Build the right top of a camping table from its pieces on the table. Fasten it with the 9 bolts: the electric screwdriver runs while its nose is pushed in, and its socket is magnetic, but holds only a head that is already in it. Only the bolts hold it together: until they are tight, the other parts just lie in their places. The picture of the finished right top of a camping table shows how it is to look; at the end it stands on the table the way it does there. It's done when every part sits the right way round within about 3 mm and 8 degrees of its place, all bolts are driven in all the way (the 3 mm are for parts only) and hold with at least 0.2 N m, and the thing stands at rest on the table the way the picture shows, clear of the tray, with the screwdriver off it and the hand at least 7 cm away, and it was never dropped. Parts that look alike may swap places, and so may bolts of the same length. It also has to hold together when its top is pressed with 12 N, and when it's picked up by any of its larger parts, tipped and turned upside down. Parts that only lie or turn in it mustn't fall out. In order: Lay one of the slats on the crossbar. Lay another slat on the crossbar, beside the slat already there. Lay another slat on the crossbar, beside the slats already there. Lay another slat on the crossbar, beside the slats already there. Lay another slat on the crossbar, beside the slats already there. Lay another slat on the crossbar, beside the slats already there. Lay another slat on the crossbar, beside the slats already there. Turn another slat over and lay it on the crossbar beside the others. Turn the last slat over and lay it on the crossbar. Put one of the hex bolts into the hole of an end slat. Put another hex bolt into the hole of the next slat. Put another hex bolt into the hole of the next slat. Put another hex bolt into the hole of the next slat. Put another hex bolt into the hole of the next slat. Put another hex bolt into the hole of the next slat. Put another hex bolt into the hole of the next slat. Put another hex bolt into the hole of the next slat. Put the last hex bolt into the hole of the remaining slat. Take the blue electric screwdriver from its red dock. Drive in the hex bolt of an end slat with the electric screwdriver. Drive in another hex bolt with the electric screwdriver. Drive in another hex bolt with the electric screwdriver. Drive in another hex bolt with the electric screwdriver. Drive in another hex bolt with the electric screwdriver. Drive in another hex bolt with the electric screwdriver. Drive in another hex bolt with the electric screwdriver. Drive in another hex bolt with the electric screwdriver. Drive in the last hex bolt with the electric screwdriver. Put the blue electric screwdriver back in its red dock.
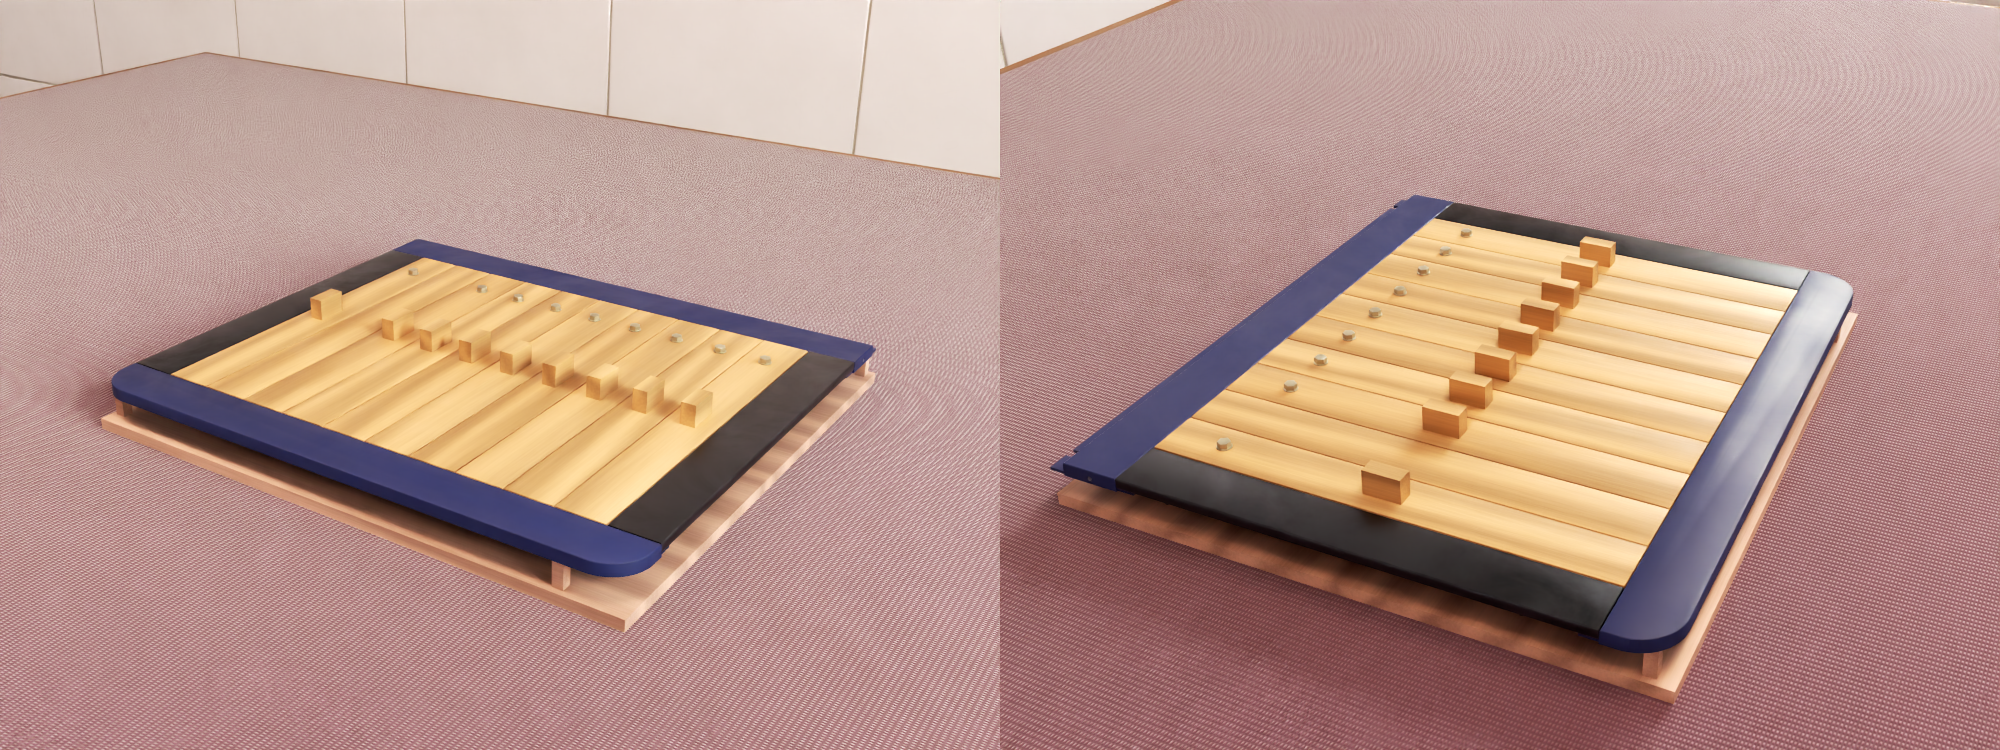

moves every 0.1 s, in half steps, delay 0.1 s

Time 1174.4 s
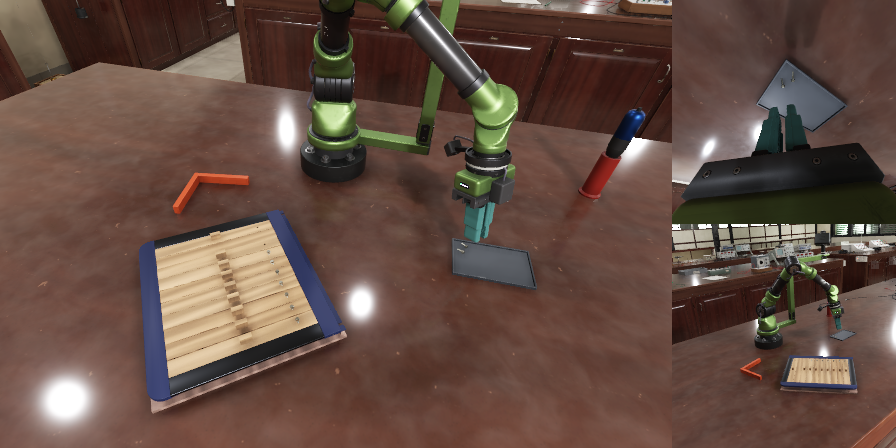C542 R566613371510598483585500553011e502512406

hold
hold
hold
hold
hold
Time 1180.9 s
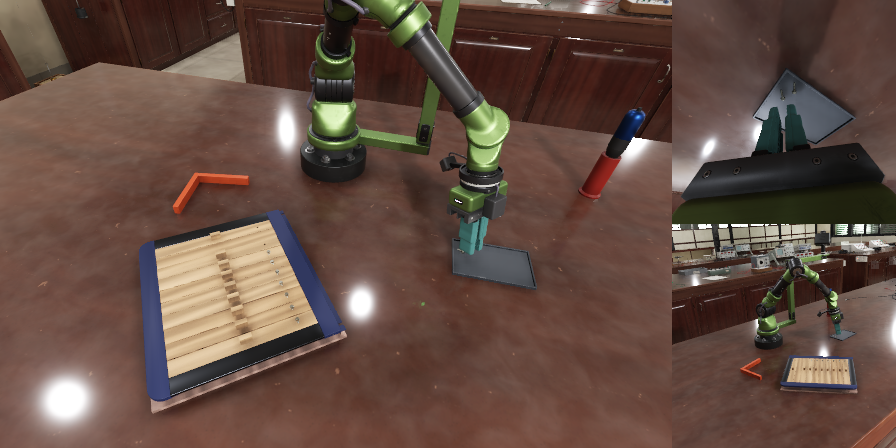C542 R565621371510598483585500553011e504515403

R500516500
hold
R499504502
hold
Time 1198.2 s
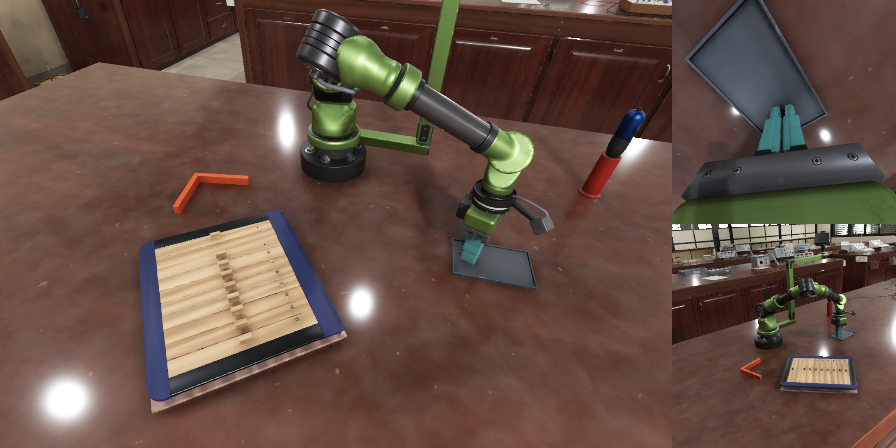C542 R566626371499600500439500421006e497537386

hold
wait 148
R500498500
R500482500
R500460500e489490507
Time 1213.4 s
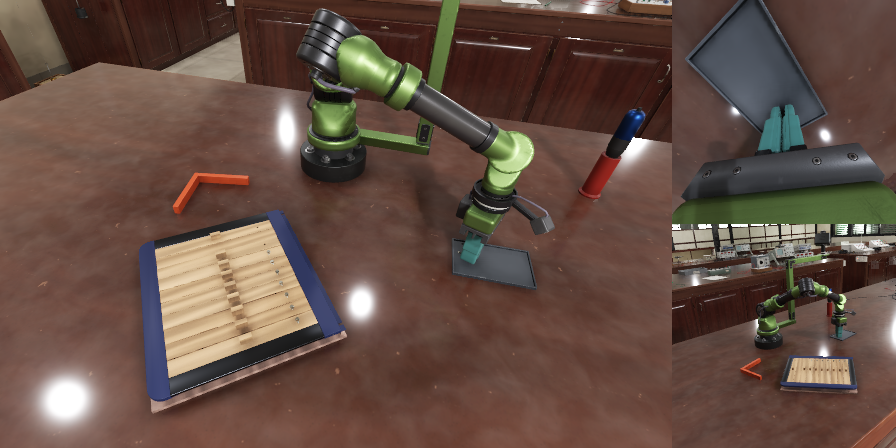C542 R566626371499600500439500421006e497537386

R492436497499506497500
R482422491496514494500e459464525
R458424482490528488500
R434438471481544482500
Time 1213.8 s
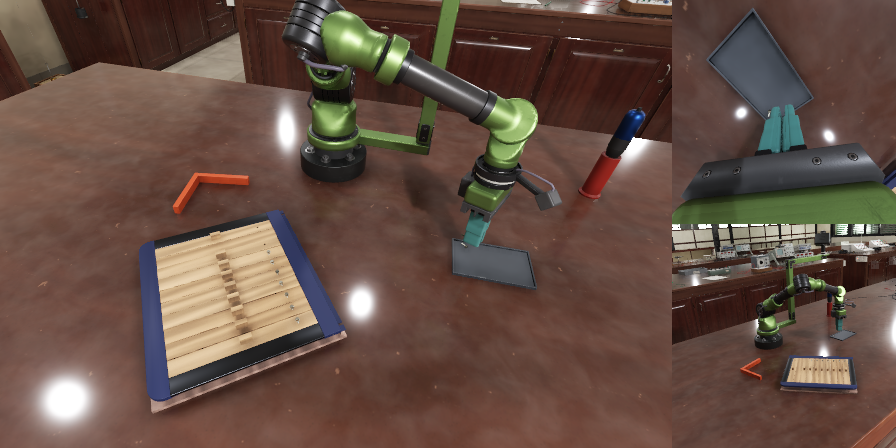C542 R564612370503600497433500425006e492531390

R414458462475554480500
R405472457473558481500e409466567
R399484456469560485500
R397492456466560488500
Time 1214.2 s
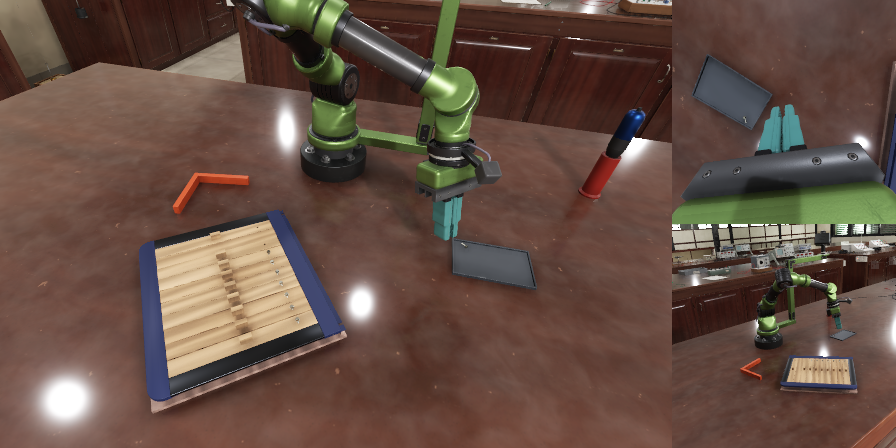C542 R545603362511596475410500457006e473523402

R396494459465560491500e470466566
R394494463465562496500
R395494468464562500500e505468544
R394496474464562504500
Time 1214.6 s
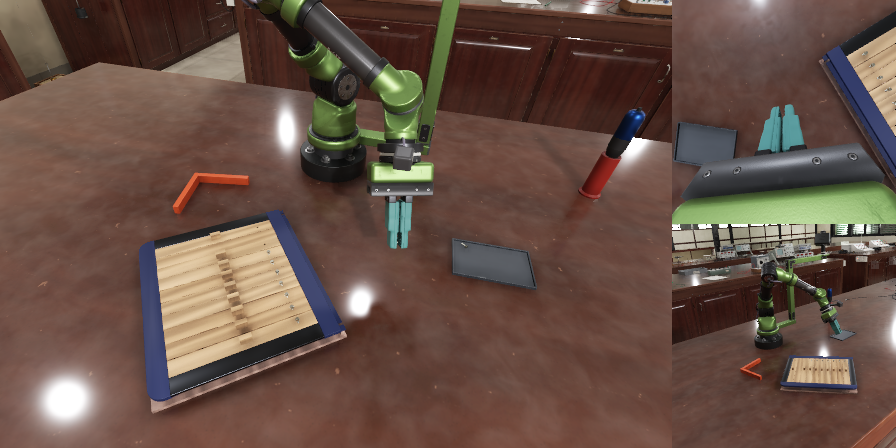C542 R523602353499586449400499500006e465515416

R397496484465562508500e526478516
R397494490466562511500
R399492501467560515500
R399492514468562518500e541496477
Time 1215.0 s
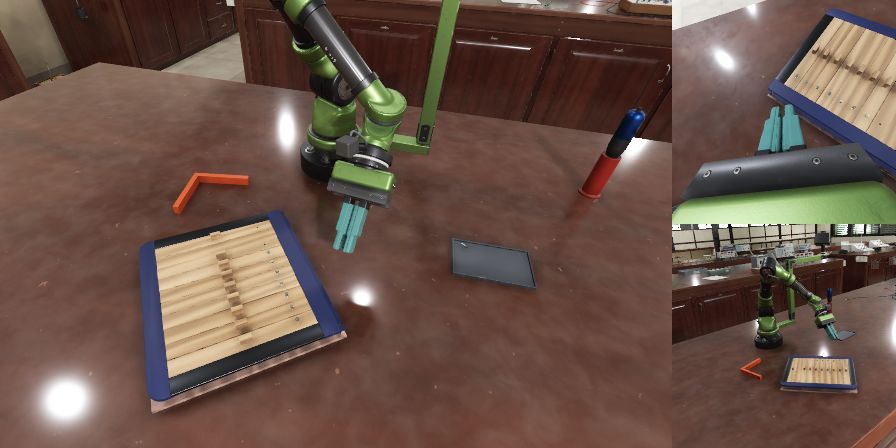C542 R501601350468570436410499544006e470510420

R404492535471562521500
R408494553474562525500
R409498569477562528500e539518452
R410506576480562531500
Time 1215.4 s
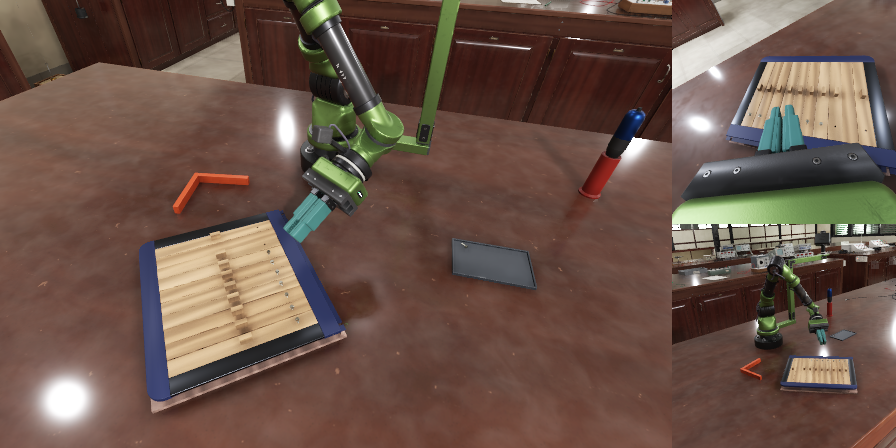C542 R481599358432548445437500578006e478509416

R425530570488552527500
R446554555492538521500
R469560531495524513500e505568429
R489550513
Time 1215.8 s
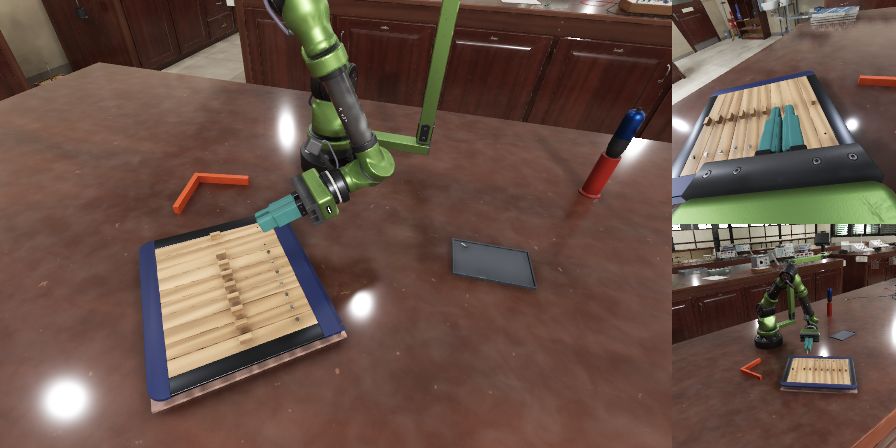C542 R466607371410530468466500594006e484519402

R499534504502502501500
R500520500
R500512500
hold
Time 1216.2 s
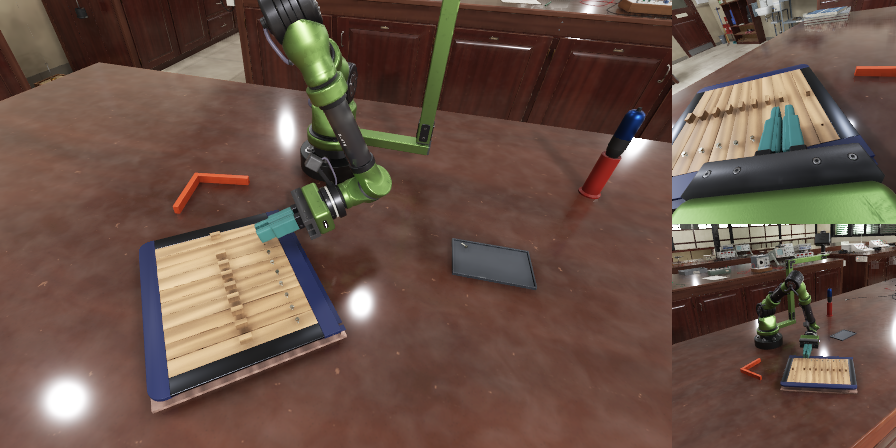C542 R466613372409529470468500595006e484527395

R502504501
hold
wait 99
R500500500498500499500
hold
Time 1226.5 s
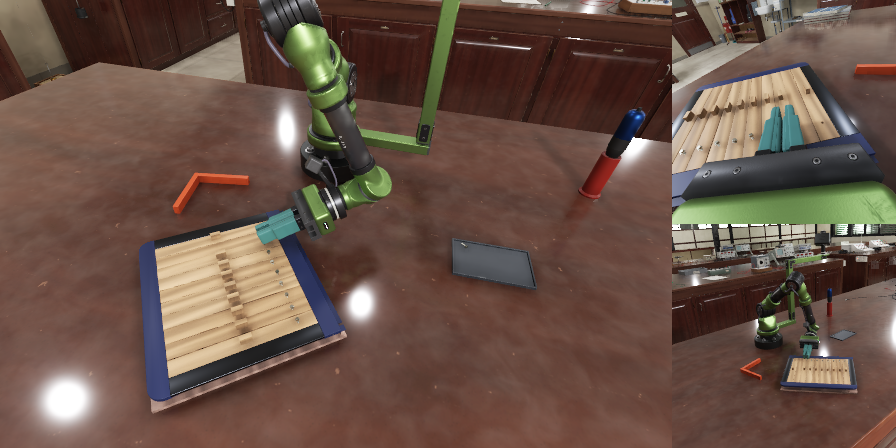C542 R466614372409529470468500595006e484527394

R499500502497502501500
R499502502
R500504500
R500504500
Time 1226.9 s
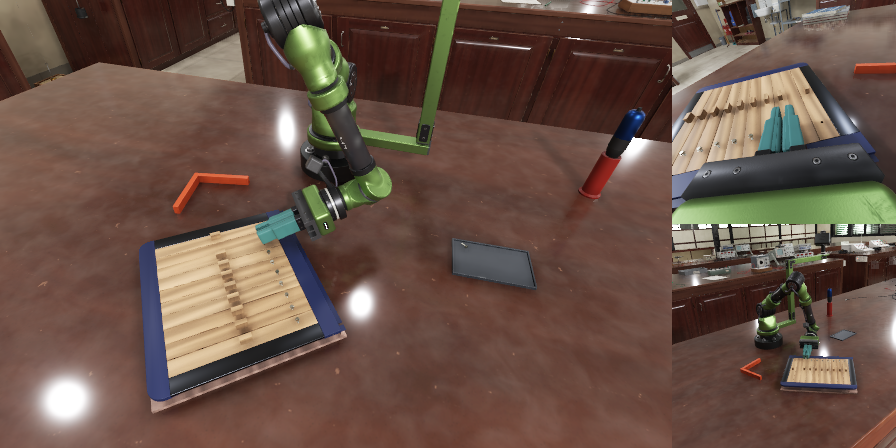C542 R466614372409528470469501595006e484528394

R500506500
hold
R500504500
R500506500
